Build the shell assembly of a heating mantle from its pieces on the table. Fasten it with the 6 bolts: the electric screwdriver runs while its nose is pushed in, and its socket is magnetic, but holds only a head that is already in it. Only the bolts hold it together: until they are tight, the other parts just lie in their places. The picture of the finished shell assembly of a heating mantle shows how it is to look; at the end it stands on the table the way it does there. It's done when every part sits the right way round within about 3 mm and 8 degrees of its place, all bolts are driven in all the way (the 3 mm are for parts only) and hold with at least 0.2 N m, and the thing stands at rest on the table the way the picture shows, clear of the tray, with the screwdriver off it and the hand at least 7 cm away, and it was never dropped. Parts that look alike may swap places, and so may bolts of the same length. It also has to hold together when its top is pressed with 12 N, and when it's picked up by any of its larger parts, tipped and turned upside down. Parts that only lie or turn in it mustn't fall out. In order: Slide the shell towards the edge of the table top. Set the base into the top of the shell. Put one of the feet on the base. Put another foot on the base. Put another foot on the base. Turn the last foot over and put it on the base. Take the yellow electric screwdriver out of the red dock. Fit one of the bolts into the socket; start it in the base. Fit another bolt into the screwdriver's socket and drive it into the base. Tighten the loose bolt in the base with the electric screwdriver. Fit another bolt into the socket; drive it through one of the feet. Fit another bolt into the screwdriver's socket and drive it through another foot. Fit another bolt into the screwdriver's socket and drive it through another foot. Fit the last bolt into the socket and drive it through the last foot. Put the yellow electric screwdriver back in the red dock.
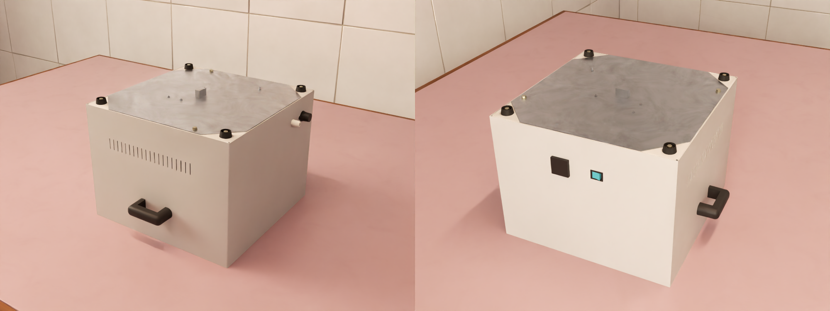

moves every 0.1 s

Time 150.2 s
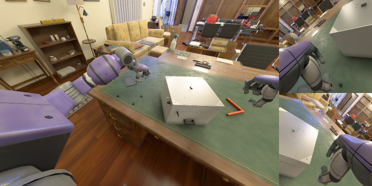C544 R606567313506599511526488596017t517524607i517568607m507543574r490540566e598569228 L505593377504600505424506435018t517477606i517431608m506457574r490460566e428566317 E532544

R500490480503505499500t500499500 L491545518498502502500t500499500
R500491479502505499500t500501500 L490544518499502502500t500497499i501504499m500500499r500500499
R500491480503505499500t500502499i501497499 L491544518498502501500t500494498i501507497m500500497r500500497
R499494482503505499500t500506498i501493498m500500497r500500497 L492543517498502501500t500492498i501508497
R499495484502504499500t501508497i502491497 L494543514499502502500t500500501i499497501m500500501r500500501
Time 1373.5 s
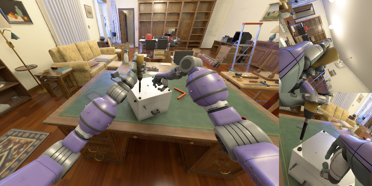C535 R526576368479598502444487582002t517534606i518560608m507543574r490540566e570565285 L512534365590462521524505403000t566405579i521468577m505473562r489473554e433589282 E506536

hold
hold
hold
hold
hold
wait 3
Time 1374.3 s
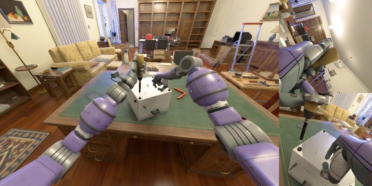C535 R526576368479598502444487582002t517534606i518560608m507543574r490540566e570565285 L512534365590462521524505403000t566405579i521468577m505473562r489473554e433589282 E506536

hold
hold
hold
hold
hold
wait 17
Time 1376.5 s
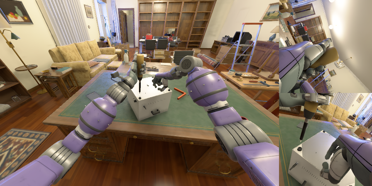C535 R526576368479598502444487582002t517534606i518560608m507543574r490540566e570565285 L512534365590462521524505403000t566405579i521468577m505473562r489473554e433589282 E506536

hold
hold
hold
hold
hold
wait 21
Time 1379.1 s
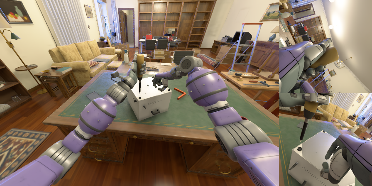C535 R526576368479598502444487582002t517534606i518560608m507543574r490540566e570565285 L512534365590462521524505403000t566405579i521468577m505473562r489473554e433589282 E506536

hold
hold
hold
hold
hold
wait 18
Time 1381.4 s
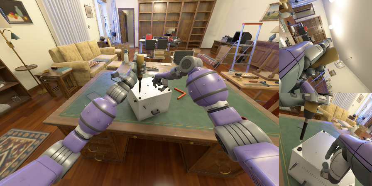C535 R526576368479598502444487582002t517534606i518560608m507543574r490540566e570565285 L512534365590462521524505403000t566405579i521468577m505473562r489473554e433589282 E506536

hold
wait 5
L500502500
L500508501
L501513502
L501515503
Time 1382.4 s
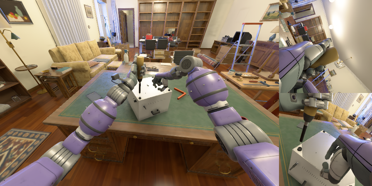C535 R526576368479598502444487582002t517534606i518560608m507543574r490540566e570565285 L512538365590463521524505403000t566405579i521468577m505473562r489473554e433590281 E506536

L501514503
L500510501
L500507500
hold
hold
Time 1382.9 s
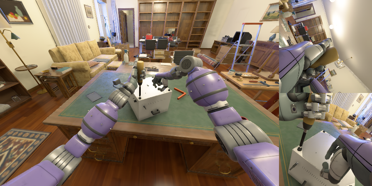C535 R526576368479598502444487582002t517534606i518560608m507543574r490540566e570565285 L512543366590462521524505403000t566405579i521468577m505473562r489473554e434592279 E506536

hold
hold
hold
hold
hold
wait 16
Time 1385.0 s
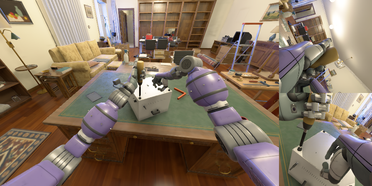C535 R526576368479598502444487582002t517534606i518560608m507543574r490540566e570565285 L512543366590462521524505403000t566405579i521468577m505473562r489473554e434592279 E506536

hold
hold
hold
hold
hold
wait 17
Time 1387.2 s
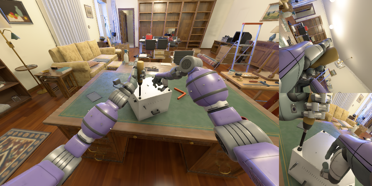C535 R526576368479598502444487582002t517534606i518560608m507543574r490540566e570565285 L512543366590462521524505403000t566405579i521468577m505473562r489473554e434592279 E506536

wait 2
L501500500
L501501500
L501502499
L500502499
L500502500
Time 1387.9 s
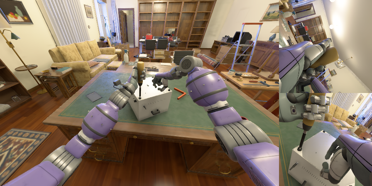C535 R526576368479598502444487582002t517534606i518560608m507543574r490540566e570565285 L513543366590462521524505403000t566405579i521468577m505473562r489473554e434592279 E506536

hold
L500500500
L500500499
hold
hold
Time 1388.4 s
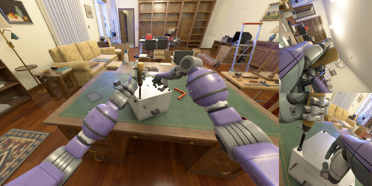C535 R526576368479598502444487582002t517534606i518560608m507543574r490540566e570565285 L512544366590462521524505403000t566405579i521468577m505473562r489473554e434592278 E506536

L501500500
hold
hold
L500500501
hold
L500500500
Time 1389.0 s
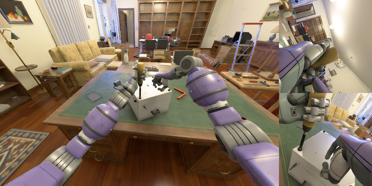C535 R526576368479598502444487582002t517534606i518560608m507543574r490540566e570565285 L513544366590462521524505403000t566405579i521468577m505473562r489473554e434592278 E506536

L500500499
hold
L500500499
L500500499
hold
L500499499
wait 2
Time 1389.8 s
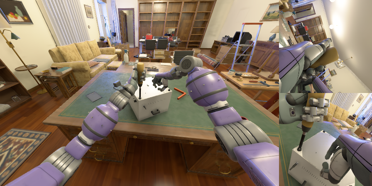C535 R526576368479598502444487582002t517534606i518560608m507543574r490540566e570565285 L512545366590462521524505403000t566405579i521468577m505473562r489473554e434593278 E506536

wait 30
L500500500
L499501500
L499502500
L500502500
hold
L501501500
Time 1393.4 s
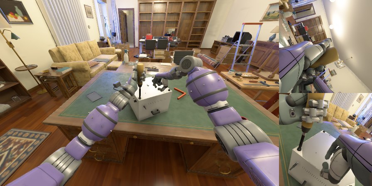C535 R526576368479598502444487582002t517534606i518560608m507543574r490540566e570565285 L512545366590463521524505403000t566405579i521468577m505473562r489473554e434593278 E506536

hold
hold
hold
L500501500
hold
hold
L500501500
hold
hold
hold
L500502500
hold
hold
L501501500
hold
L500502500
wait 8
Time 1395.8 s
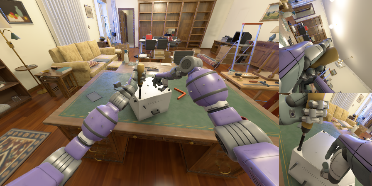C535 R526576368479598502444487582002t517534606i518560608m507543574r490540566e570565285 L513546365591463520524505403000t566405579i521468577m505473562r489473554e434593278 E506536

Le508505496
hold
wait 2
L500501501
hold
hold
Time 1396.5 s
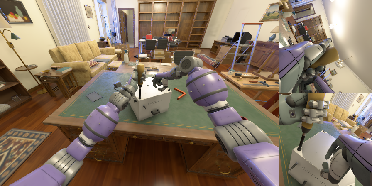C535 R526576368479598502444487582002t517534606i518560608m507543574r490540566e570565285 L513546366591463520524505403000t566405579i521468577m505473562r489473554e436594277 E506536

hold
hold
hold
hold
hold
hold
L500501500
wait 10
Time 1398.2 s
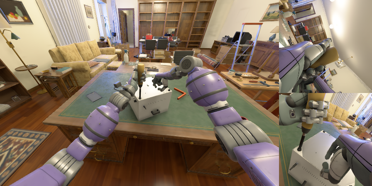C535 R526576368479598502444487582002t517534606i518560608m507543574r490540566e570565285 L513546366591463520524505403000t566405579i521468577m505473562r489473554e436594277 E506536

hold
hold
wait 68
L500502500
hold
L500503500
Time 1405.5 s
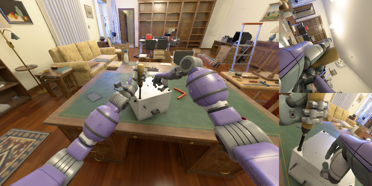C535 R526576368479598502444487582002t517534606i518560608m507543574r490540566e570565285 L513546365591463520524505403000t566405579i521468577m505473562r489473554e436594277 E506536

hold
hold
L500503501
hold
hold
L500503500
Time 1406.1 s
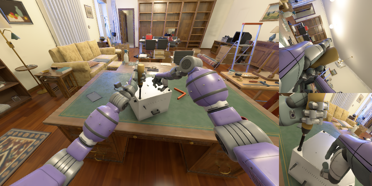C535 R526576368479598502444487582002t517534606i518560608m507543574r490540566e570565286 L513546366591463520524505403000t566405579i521468577m505473562r489473554e436594277 E506536

hold
hold
L500503500
hold
L501503500
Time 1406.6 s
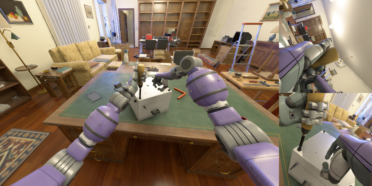C535 R526576368479598502444487582002t517534606i518560608m507543574r490540566e570565285 L513546365591463520524505403000t566405579i521468577m505473562r489473554e436594277 E506536

L501503501
hold
L500503501
L499503501
hold
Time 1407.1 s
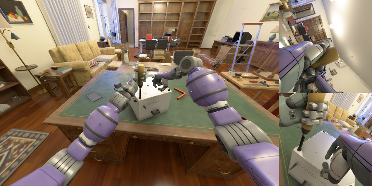C535 R526576368479598502444487582002t517534606i518560608m507543574r490540566e570565286 L513547366591464520524505403000t566405579i521468577m505473563r489473554e436594277 E506536

L500503500
hold
hold
hold
hold
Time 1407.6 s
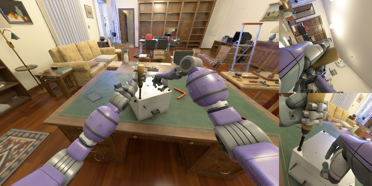C535 R526576368479598502444487582002t517534606i518560608m507543574r490540566e570565285 L513547365591464520524505403000t566405579i521468577m505473562r489473554e436594277 E506536

L500503500
hold
hold
hold
Le511507494
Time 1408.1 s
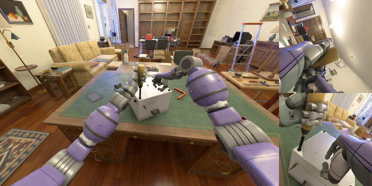C535 R526576368479598502444487582002t517534606i518560608m507543574r490540566e570565285 L513547365591464520524506403000t566405579i521468577m505473563r489473554e436594277 E506536

hold
hold
hold
hold
hold
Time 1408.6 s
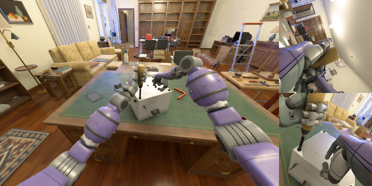C535 R526576368479598502444487582002t517534606i518560608m507543574r490540566e570565285 L513547365591464520524505403000t566405579i521468577m505473562r489473554e438595276 E506536

L500503501
hold
hold
hold
L500503500
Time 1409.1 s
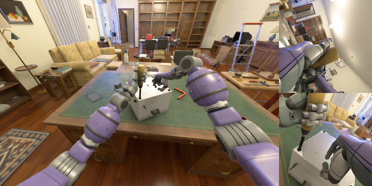C535 R526576368479598502444487582002t517534606i518560608m507543574r490540566e570565285 L513547365591464520524505403000t566405579i521468577m505473563r489473554e438595276 E506536

hold
hold
hold
L500503501
hold
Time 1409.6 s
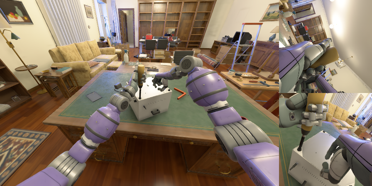C535 R526576368479598502444487582002t517534606i518560608m507543574r490540566e570565286 L513547366591464520524505403000t566405579i521468577m505473563r489473554e438595276 E506536

hold
L500503500
hold
hold
hold
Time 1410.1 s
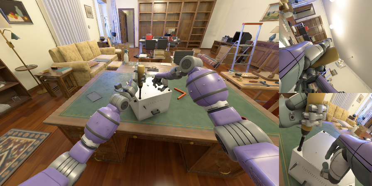C535 R526576368479598502444487582002t517534606i518560608m507543574r490540566e570565286 L513547365591464521524505403000t567405579i521468577m505472563r489473554e439596275 E506536

L500503500
hold
hold
L500503501
hold
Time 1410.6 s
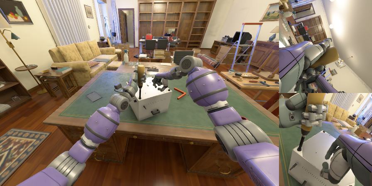C535 R526576368479598502444487582002t517534606i518560608m507543574r490540566e570565286 L513548365591464520524505403000t567405579i521468577m505472563r489473554e438596276 E506536

hold
hold
hold
hold
hold
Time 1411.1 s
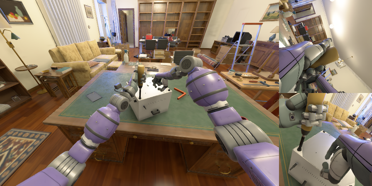C535 R526576368479598502444487582002t517534606i518560608m507543574r490540566e570565286 L513548365591464520524505403000t567405579i521468577m505472563r489473554e438596276 E506536

hold
hold
hold
Le509505495
hold
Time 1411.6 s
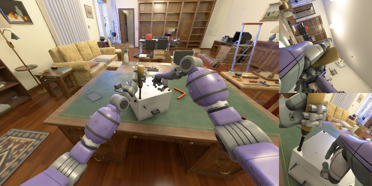C535 R526576368479598502444487582002t517534606i518560608m507543574r490540566e570565286 L513548365591464520524505403000t567405579i521468577m505472563r489473554e439596275 E506536

hold
hold
hold
hold
hold
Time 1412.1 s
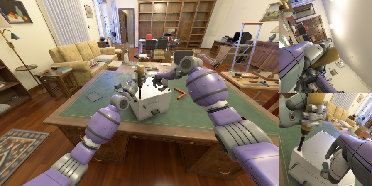C535 R526576368479598502444487582002t517534606i518560608m507543574r490540566e570565286 L513548365591464520524505403000t567405579i521468577m505472563r489473554e440597275 E506536

hold
hold
hold
hold
hold
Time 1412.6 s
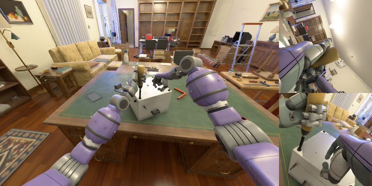C535 R526576368479598502444487582002t517534606i518560608m507543574r490540566e570565286 L513548365591464520524505403000t567405579i521468577m505472563r489473554e440597275 E506536

hold
hold
hold
hold
hold
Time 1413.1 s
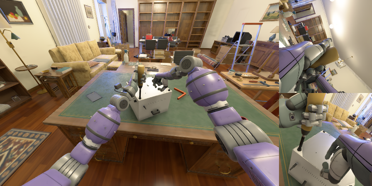C535 R526576368479598502444487582002t517534606i518560608m507543574r490540566e570565286 L513548365591464520524505403000t567405579i521468577m505472563r489473554e440597275 E506536

hold
hold
hold
hold
hold
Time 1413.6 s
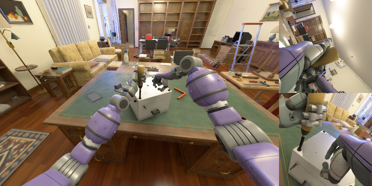C535 R526576368479598502444487582002t517534606i518560608m507543574r490540566e570565286 L513548365591464520524505403000t567405579i521468577m505472563r489473554e440597275 E506536

hold
hold
hold
hold
hold
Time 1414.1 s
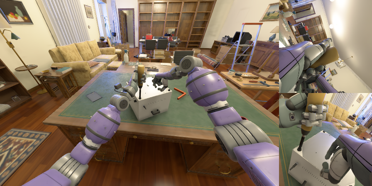C535 R526576368479598502444487582002t517534606i518560608m507543574r490540566e570565286 L513548365591464520524505403000t567405579i521468577m505472563r489473554e440597275 E506536

hold
hold
hold
hold
hold
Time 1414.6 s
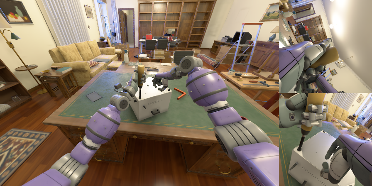C535 R526576368479598502444487582002t517534606i518560608m507543574r490540566e570565286 L513548365591464520524505403000t567405579i521468577m505472563r489473554e440597275 E506536

L499502500
L498500500
L498499500
L498497500
L498496500
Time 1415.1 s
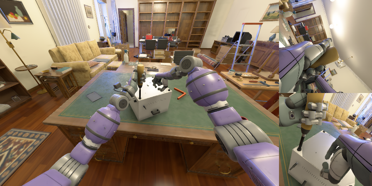C535 R526576368479598502444487582002t517534606i518560608m507543574r490540566e570565285 L512547365591463520524505403000t566405579i521468577m505473563r489473554e440597274 E506536

L499494500
hold
hold
L500499500
hold
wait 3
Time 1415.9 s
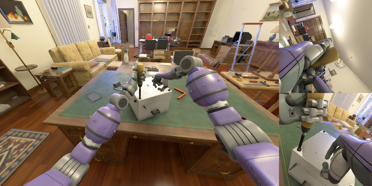C535 R526576368479598502444487582002t517534606i518560608m507543574r490540566e570565285 L512545365590462520524505403000t566405579i521468577m505473563r489473554e441597275 E506536

L500499500
L500494500
L500487500
L500482500
L500480500
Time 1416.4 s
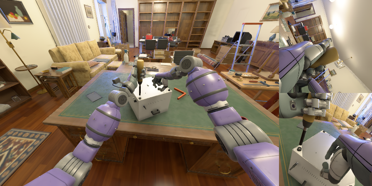C535 R526576368479598502444487582002t517534606i518560608m507543574r490540566e570565285 L512540365590462520524505403000t566405579i521468577m505473563r489473554e444596275 E506536

L500480500
L500483500
L501489500
hold
L500499500
hold
